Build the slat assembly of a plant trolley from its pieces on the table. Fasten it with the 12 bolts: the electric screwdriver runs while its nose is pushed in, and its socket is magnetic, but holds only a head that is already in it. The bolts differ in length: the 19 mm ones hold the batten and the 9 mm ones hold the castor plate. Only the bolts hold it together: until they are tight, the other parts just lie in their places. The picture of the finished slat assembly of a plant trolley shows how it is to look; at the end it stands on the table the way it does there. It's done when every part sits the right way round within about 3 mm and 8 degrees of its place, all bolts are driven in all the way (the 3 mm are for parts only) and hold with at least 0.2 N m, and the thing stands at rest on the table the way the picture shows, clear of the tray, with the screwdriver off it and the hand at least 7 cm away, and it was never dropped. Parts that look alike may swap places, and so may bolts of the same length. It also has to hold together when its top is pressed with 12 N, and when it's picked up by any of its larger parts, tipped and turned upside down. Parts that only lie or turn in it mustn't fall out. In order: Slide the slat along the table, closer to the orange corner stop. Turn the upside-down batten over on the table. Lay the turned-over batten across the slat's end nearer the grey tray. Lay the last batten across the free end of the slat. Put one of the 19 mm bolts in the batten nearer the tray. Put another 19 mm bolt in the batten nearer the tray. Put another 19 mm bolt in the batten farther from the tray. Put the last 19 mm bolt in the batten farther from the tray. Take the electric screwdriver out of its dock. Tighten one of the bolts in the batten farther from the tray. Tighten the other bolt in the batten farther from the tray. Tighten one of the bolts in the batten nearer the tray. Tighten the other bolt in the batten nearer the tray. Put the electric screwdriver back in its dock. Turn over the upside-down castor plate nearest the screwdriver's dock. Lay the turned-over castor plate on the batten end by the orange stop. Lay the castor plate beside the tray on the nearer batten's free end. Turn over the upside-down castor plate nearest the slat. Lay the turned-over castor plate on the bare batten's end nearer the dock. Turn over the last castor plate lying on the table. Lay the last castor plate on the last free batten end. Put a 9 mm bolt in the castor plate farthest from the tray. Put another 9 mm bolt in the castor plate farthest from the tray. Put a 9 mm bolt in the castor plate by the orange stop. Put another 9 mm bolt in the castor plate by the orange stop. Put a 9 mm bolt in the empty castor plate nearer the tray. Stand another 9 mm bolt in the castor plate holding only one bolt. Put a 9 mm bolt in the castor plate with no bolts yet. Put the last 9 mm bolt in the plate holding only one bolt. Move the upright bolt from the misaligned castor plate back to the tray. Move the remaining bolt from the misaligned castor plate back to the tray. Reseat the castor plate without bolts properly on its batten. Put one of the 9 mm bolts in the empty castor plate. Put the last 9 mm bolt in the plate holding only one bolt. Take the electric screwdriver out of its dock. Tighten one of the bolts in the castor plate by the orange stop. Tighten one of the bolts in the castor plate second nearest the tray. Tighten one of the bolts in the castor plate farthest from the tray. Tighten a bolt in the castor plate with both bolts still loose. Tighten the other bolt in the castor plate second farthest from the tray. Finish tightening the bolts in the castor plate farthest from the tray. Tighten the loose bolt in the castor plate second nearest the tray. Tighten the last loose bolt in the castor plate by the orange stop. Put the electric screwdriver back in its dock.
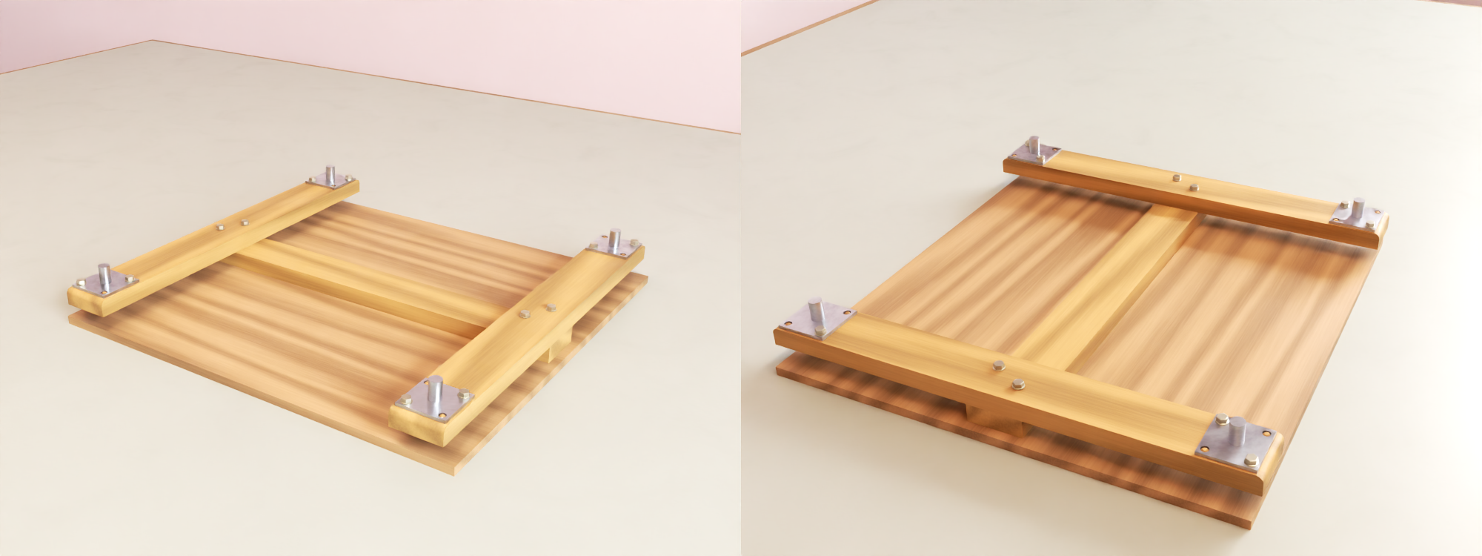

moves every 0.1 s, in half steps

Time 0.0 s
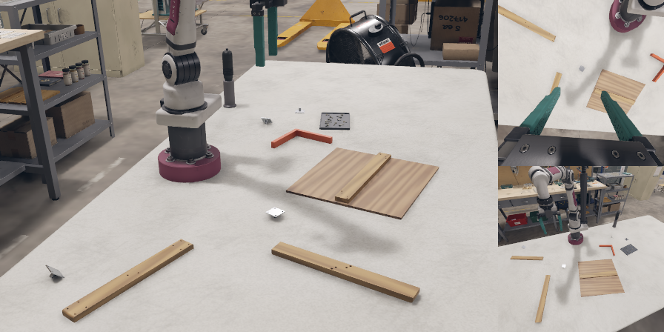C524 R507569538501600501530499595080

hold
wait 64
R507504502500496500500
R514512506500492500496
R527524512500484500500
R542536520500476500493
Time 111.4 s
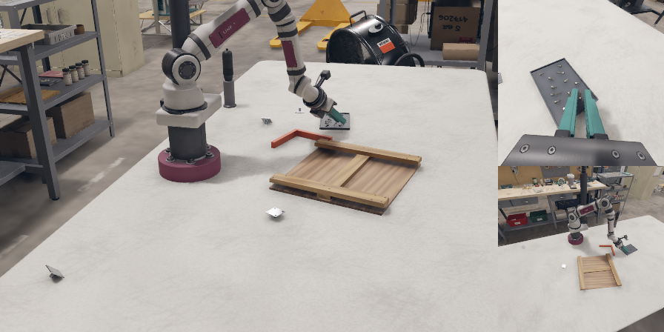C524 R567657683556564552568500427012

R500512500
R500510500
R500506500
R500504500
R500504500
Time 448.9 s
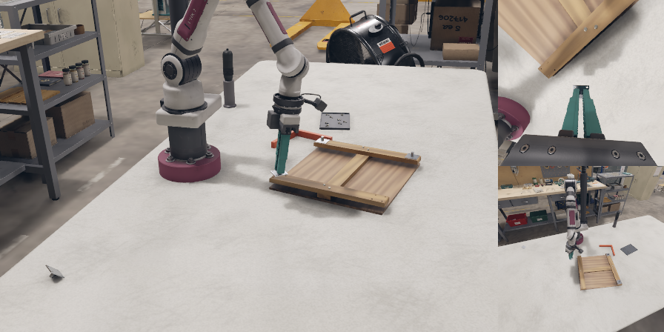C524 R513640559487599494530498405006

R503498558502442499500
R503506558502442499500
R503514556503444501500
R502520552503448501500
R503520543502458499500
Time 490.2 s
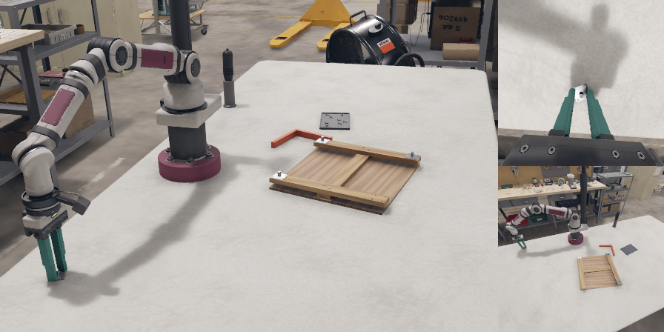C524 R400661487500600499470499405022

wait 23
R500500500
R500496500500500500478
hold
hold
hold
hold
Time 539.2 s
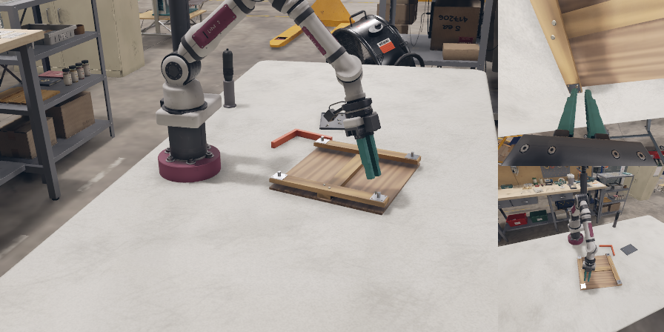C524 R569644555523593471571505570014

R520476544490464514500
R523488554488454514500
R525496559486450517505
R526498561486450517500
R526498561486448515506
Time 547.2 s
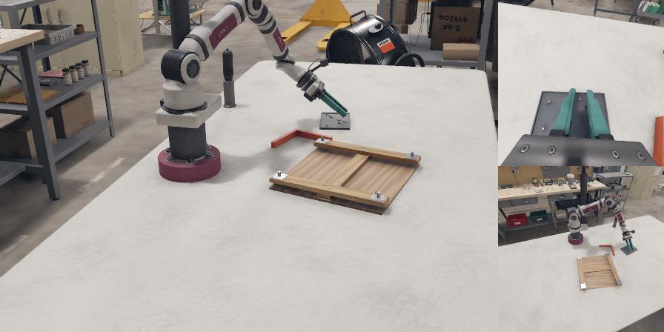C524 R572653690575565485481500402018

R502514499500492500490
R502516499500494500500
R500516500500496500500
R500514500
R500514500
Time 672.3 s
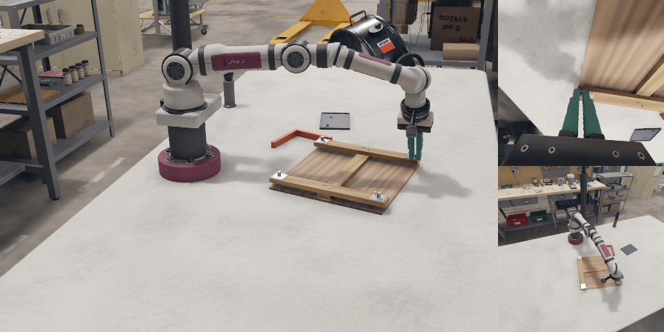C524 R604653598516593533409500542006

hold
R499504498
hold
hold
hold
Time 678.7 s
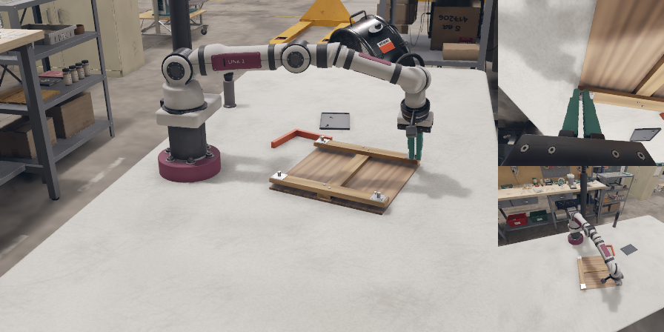C524 R604653598516593533409500542006

R500472500
R500462500
R500460500
R500470500
hold
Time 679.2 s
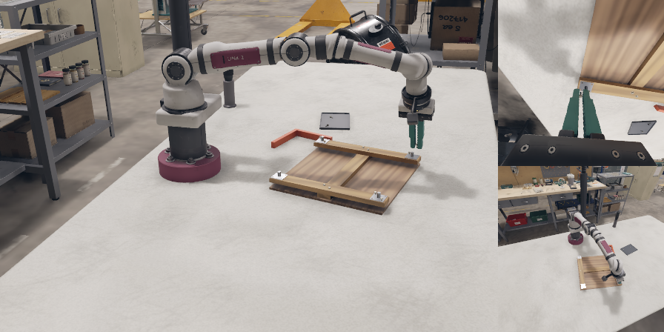C524 R604644598516593533409500542006

hold
R500500500
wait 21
R500502500
R500508500
R500516500
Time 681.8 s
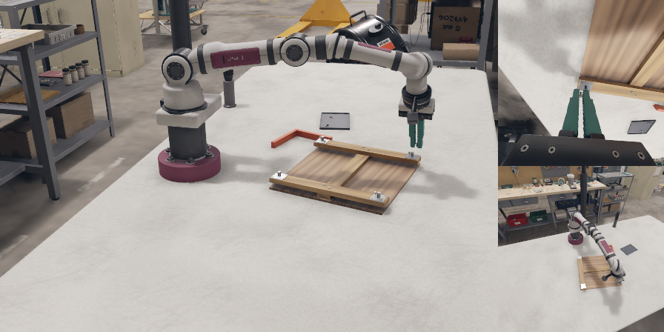C524 R604644598516593533409500542006

R500522500
R500524500
R500522500
R502520499
R500514500
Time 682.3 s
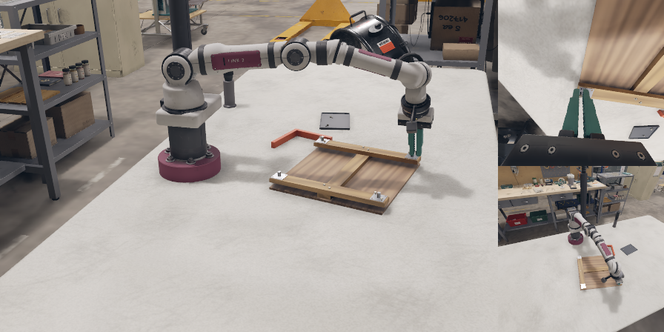C524 R604650598516593533409500542006

R500508500
R500506500
R500506500
hold
hold
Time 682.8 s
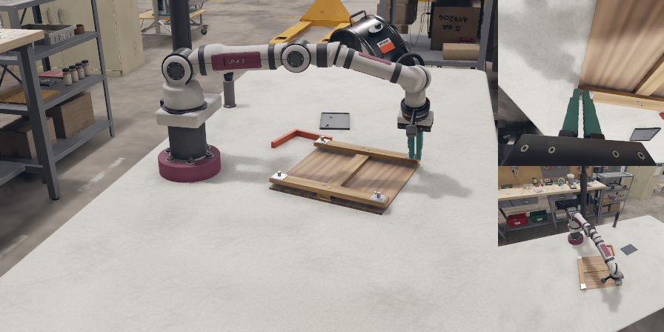C524 R604652598516593533409500542006

hold
R500502500
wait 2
R499502498
hold
R500502500
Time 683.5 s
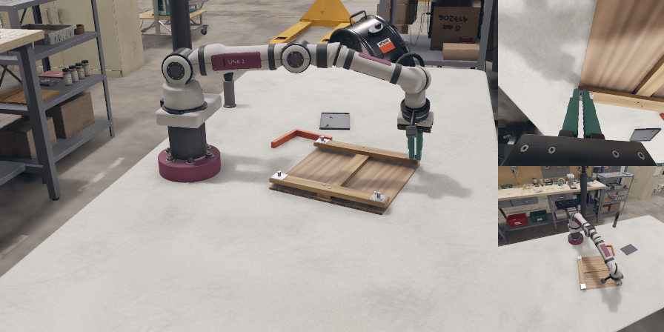C524 R604652598516593533409500542006

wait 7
R500500500
R502496499
hold
R501500502
hold
R500504500
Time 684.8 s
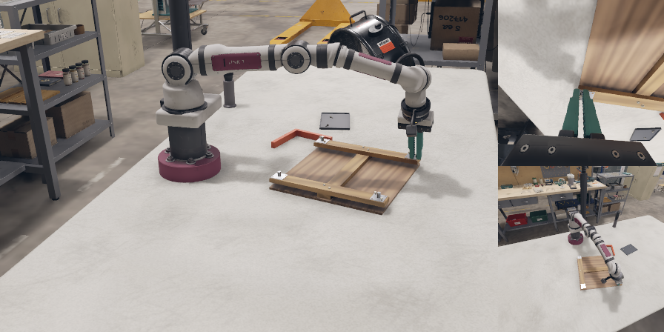C524 R604652598516593533409500542006

hold
R498502501
hold
R500502500
hold
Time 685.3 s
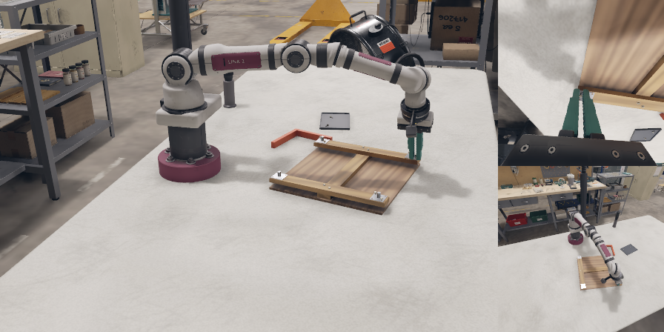C524 R604653598516593533409500542006

R503504501
hold
R501506502
hold
hold
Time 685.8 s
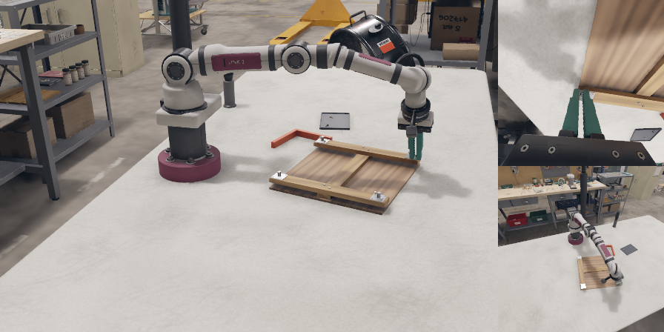C524 R605652598516593533409500542006

hold
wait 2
R498504501
R498500501
R500498500
R500496500
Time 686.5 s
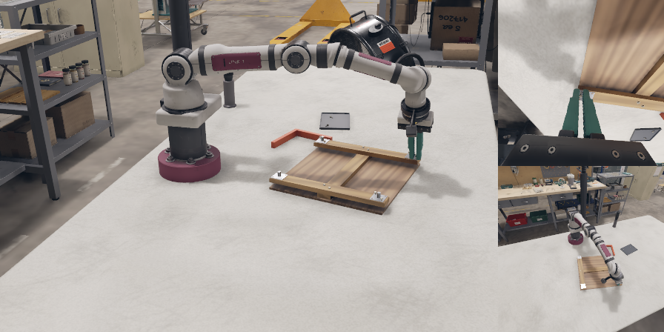C524 R604652598516593533409500542006

R500498500
R500502500
hold
R500502500
R500502500
hold
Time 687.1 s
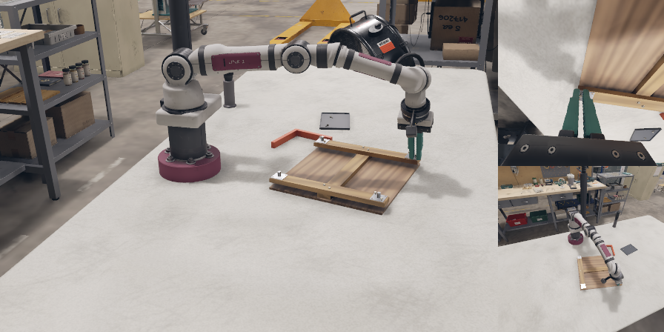C524 R604652598516593533409500542006

R502502499
hold
R500504500
hold
hold
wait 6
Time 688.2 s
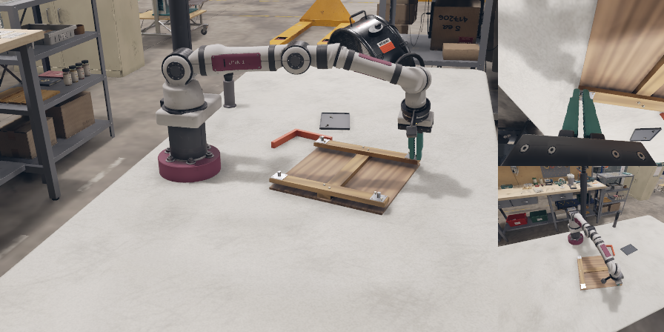C524 R605652598516593533409500542006

R498500501
R499496503
hold
R500496500
R499500498
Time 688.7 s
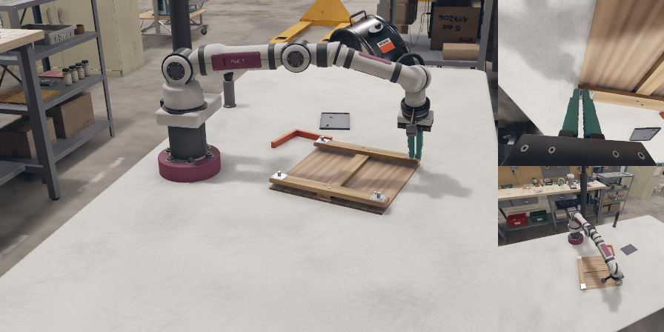C524 R604652598516593533409500542006

R499502498
R499504498
hold
R502502499
R503502501
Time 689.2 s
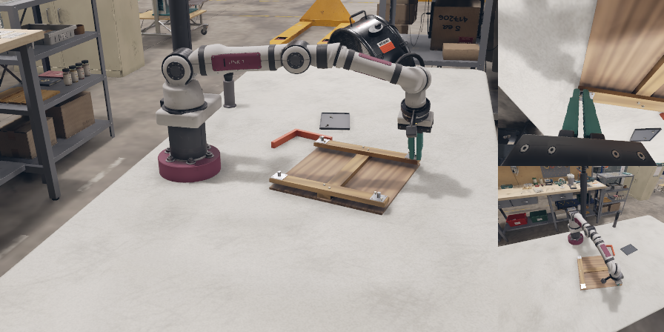C524 R604652598516593533409500542006

R501502502
R499502503
hold
R500504500
hold
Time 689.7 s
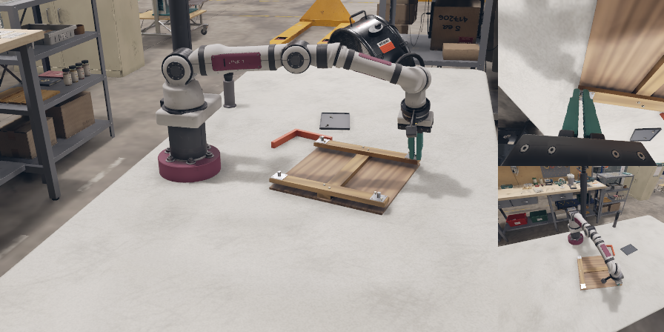C524 R604652598516593533409500542006

hold
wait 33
R500502500
R499500503
R497490509497498503500
R495480523493494504500
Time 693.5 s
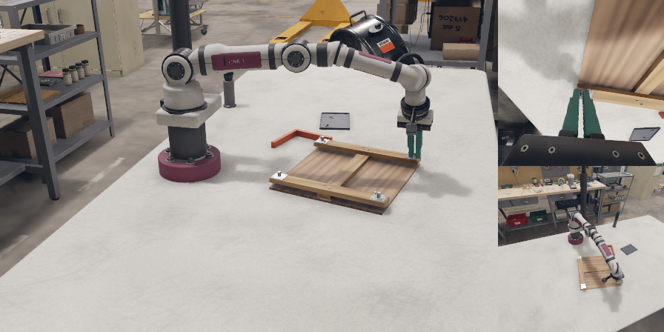C524 R604651599514594532409500541006

R488472542488486508500
R479466561481482512500
R471468574474476512500
R465472580471472513500
R462474585468470512500
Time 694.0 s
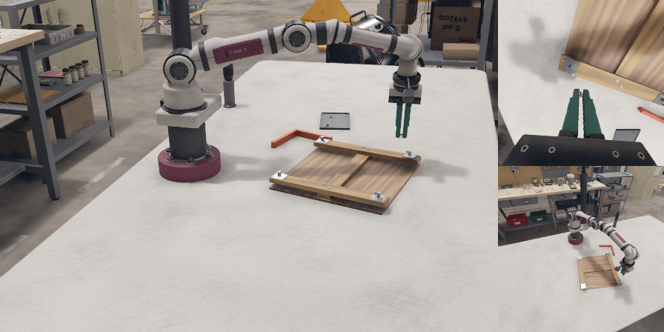C524 R597643617501599513403498522006

R462476585466468511500
R462480585464464507500
R462484585464462505500
R461490582463462501500
R463494581461460497500
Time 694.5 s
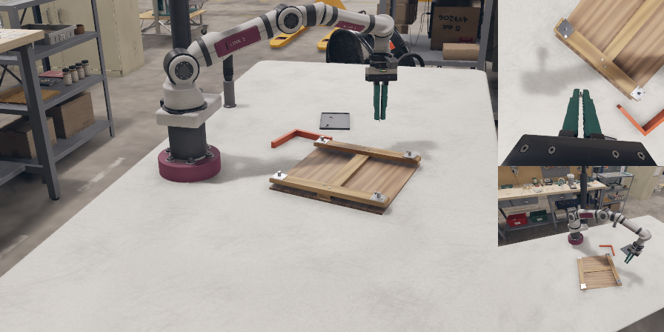C524 R587639639500598478401498490006

R465500582465458494500
R468504586466458492500
R469508587467458489500
R469510589470458486500
R471514589474458485500
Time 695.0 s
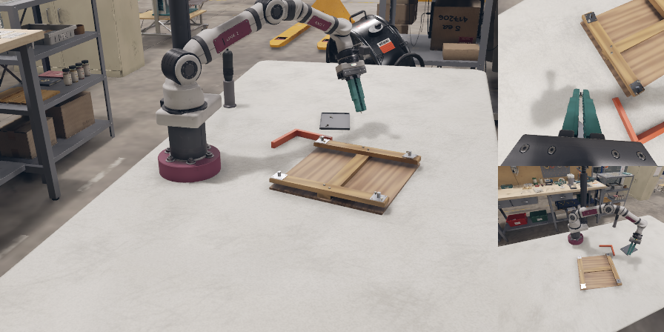C524 R578641662524585454412499453006

R473520588476458484500
R471524587480458483500
R469524587483460485500
R466528586484462484500
R466532584487464485500
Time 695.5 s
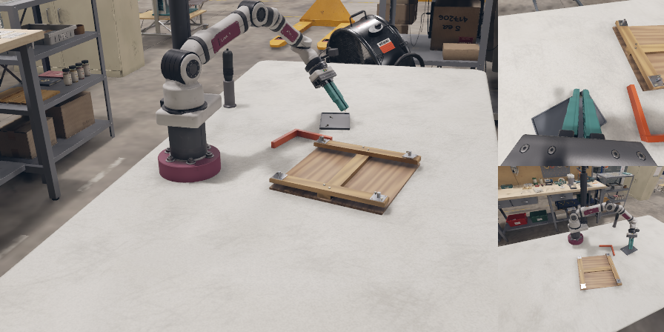C524 R569648685553571453435500424006

R472534570489470487500
R478534551494478489500
R486528530498486494500
R492522515499492498500
R497518505
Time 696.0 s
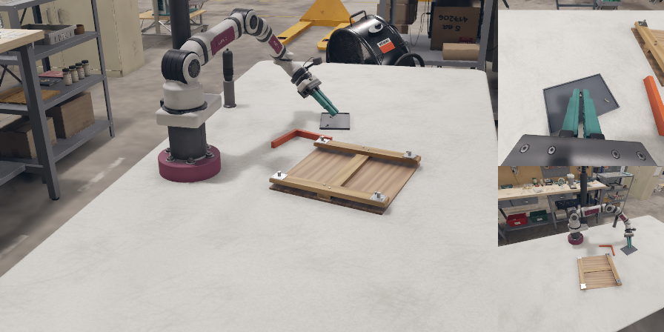C524 R565655695565565459447500415006

R501516502
R502514499
R499514498
R499510498
R500506500
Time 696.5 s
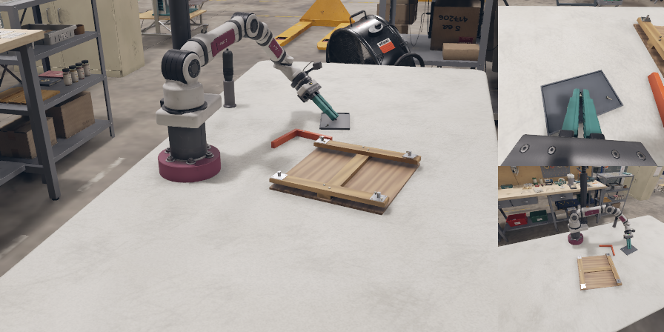C524 R565659695565565460447500415006

R500504500
hold
hold
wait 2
R500500500498500501514
R500500500498500501506
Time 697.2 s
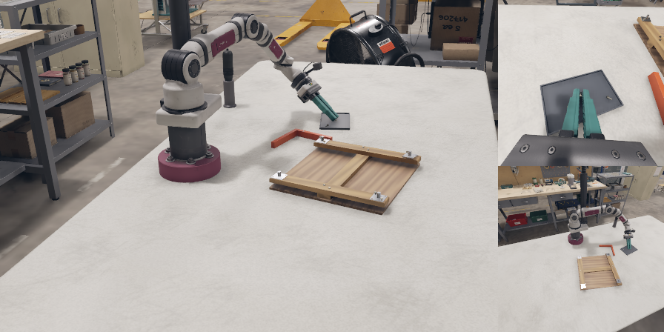C524 R565659695564565459447499415007

R500500500500500500500
hold
hold
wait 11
R500496500
R500490500
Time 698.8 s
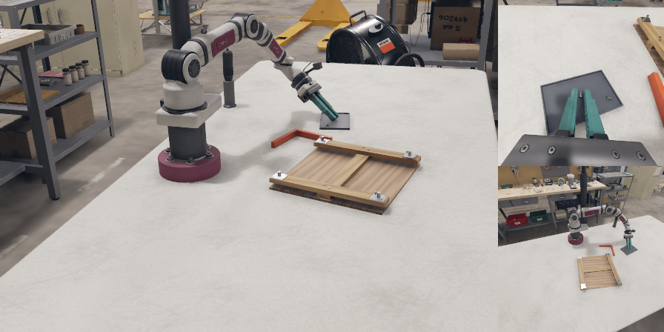C524 R565658695564565459447500415012

R500482500500500500505
R501474502
R501474502500500500513
R500484500
R500490500
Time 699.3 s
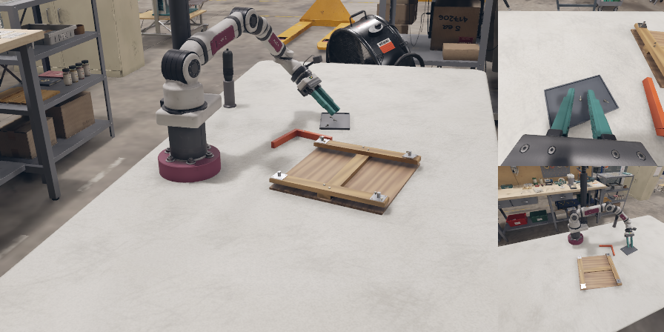C524 R565653695564565459447500415025

hold
hold
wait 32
R500500500500500500497
R499502498500500500507
R499504498500500500490
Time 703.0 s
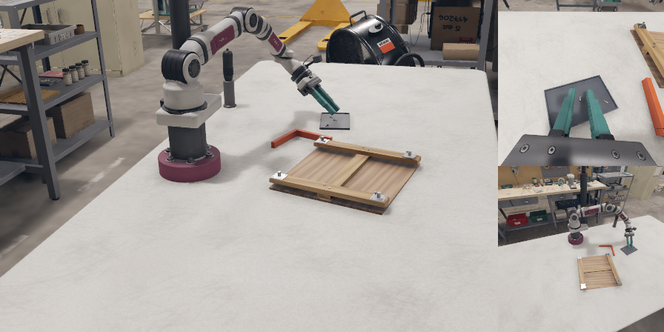C524 R565653695564565459447500415022

R502508499
R502512499500500500491
R500512500
R500512500
R500514500
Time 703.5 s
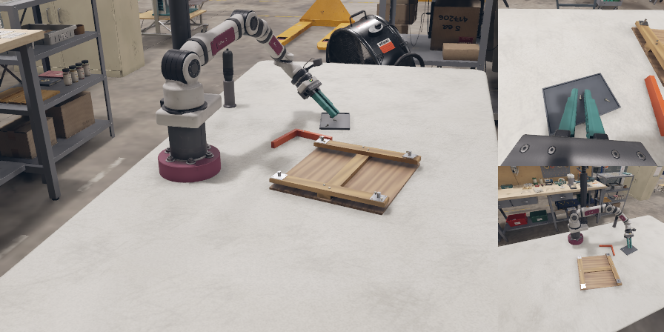C524 R565656695564565459447500415012

R500516500
R500514500
R501510502
R501508502
R500506500
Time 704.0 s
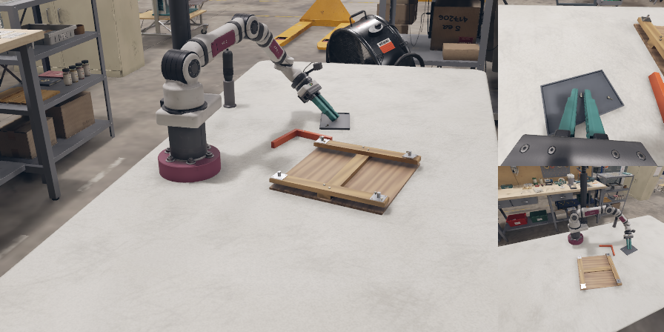C524 R565659695564565459447500415012

R499504498
R499504498
hold
hold
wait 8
R500504500500500500488
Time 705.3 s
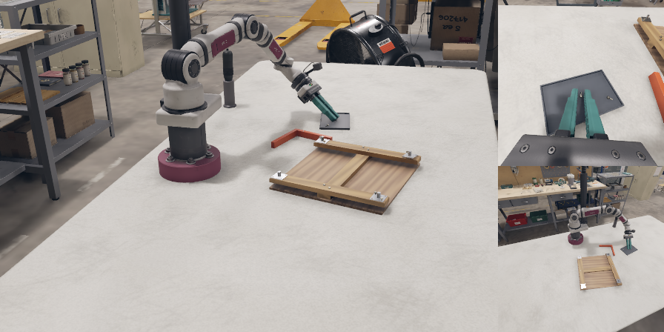C524 R565659695565564459447500415012

hold
hold
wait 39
R500500500
R500494500
R501482497
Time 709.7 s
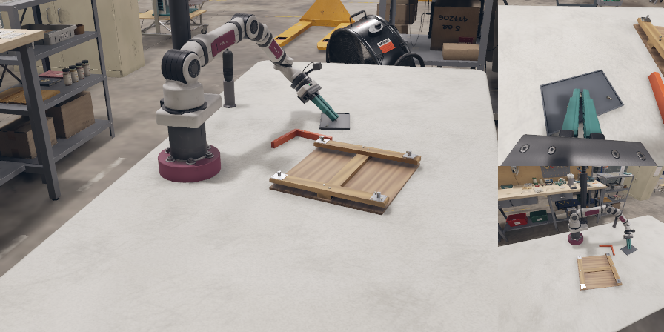C524 R565659695565564459447500415006

R503470495501502502500
R507462483501508504500
R516460465504514507500
R525464446509524510500
R530468430512532511500
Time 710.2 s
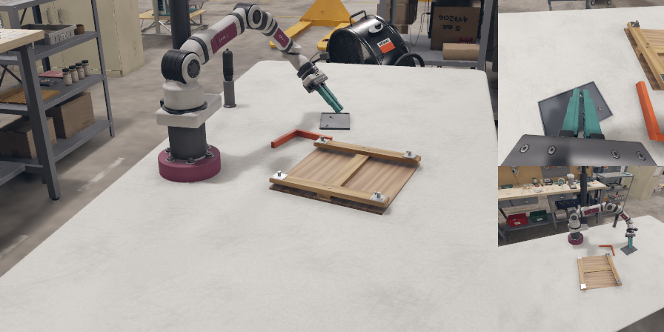C524 R568650688557569456439500421006

R533472418513538515500
R533474412516540516500
R531476411517540515500
R527476412519542515500
R527478414524542516500
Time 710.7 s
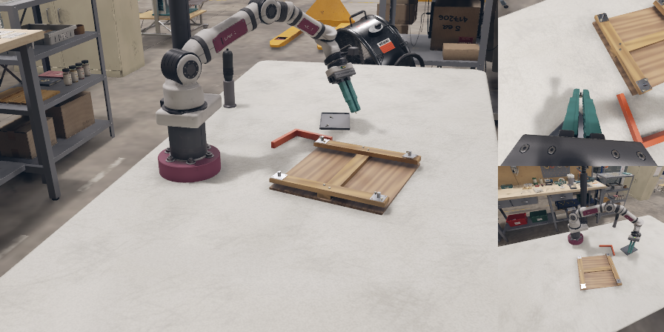C524 R577643665529583452415500448006

R530482415526542515500
R532486414529544512500
R531488413531544511500
R529490413532542509500
R530494415533540506500
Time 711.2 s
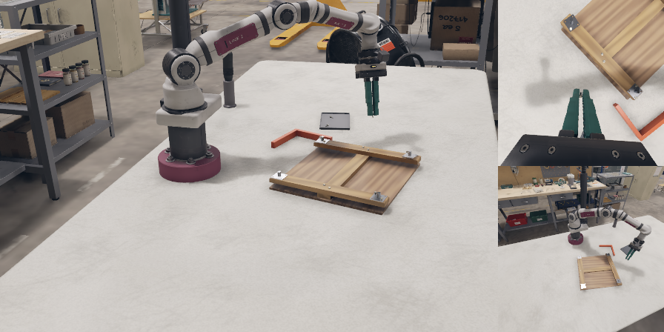C524 R585639643502596472401498485006

R532498416536538501500
R534502416537538499500
R536506415537536497500
R539508417536534495500
R539510417535530491500
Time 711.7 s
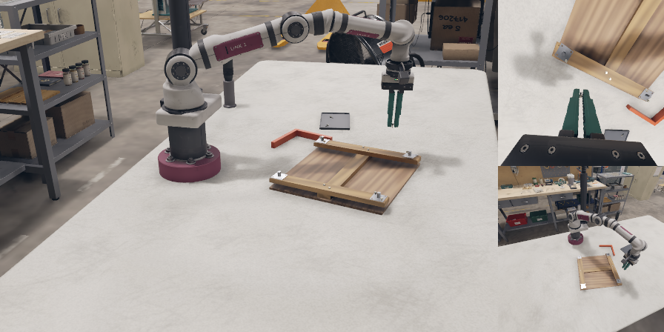C524 R595639620498600506402497518006

R536510415534530487500
R531512419529528487500
R527516426525524486500
R521516441519518488500
R516512459512512492500
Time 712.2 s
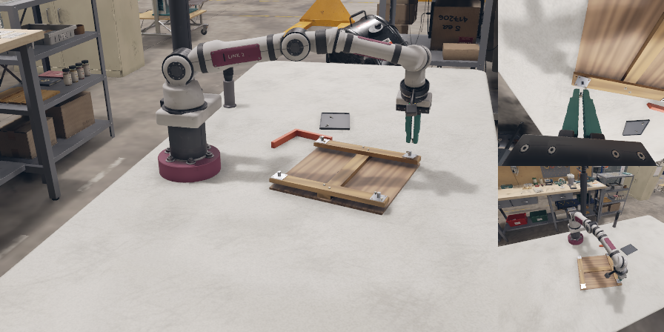C524 R603643601512594531408499540006

R510508478506506494500
R504504492
R501500497
hold
hold
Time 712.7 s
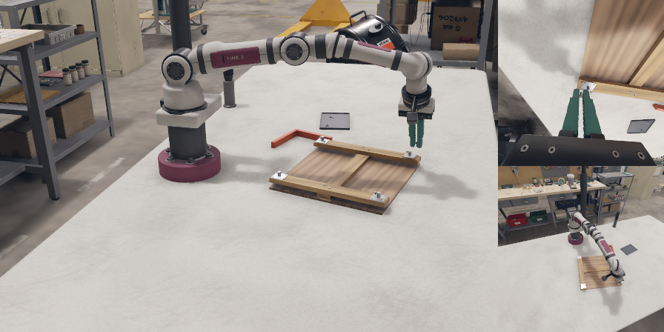C524 R604644598516593534409500542006

hold
R500500500501500502500
hold
hold
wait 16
R500504500
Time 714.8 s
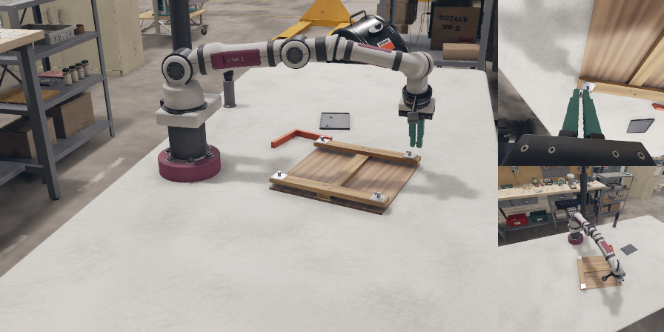C524 R604644598515593534409499542006

R500510500
R500518500
R500526500499500498500
R502526499
R502522499
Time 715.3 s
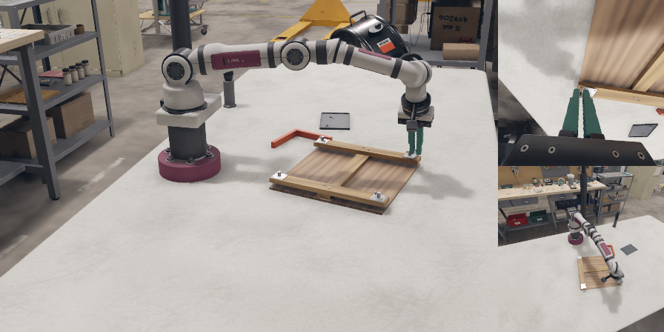C524 R604649598515593534409500542006

R502518499
R500512500
R500506500
R500504500
R502504499
